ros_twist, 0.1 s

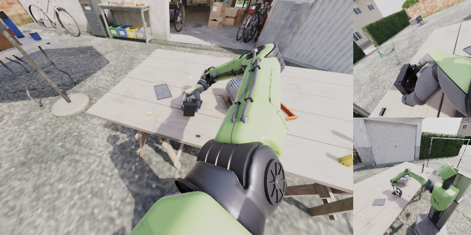R 330 -407 67, -50 69 -52, 80 60 3, 35, tips 15 13 124, 15 80 125, 6 45 63, -10 42 56. Base. Head -48 50. Camera 102 -58 491, 43 -48 -77, -74 -67 0

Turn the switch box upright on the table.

twist: {linear: {x: -0.003, y: 0.000, z: 0.020}, angular: {x: 0.01, y: 0.03, z: 0.03}}
gripper: {position: 0.019}
thumb: {thumb_x: 0.000, thumb_y: 0.000, thumb_z: 0.000}
index: {index_x: 0.000, index_y: 0.000, index_z: 0.000}
middle: {middle_x: 0.000, middle_y: 0.000, middle_z: 0.000}
ring: {ring_x: 0.000, ring_y: 0.000, ring_z: 0.000}
cmd_vel: {linear: {x: 0.000, y: 0.000}, angular: {z: 0.00}}
head: {pan: 0.00, tilt: 0.00}
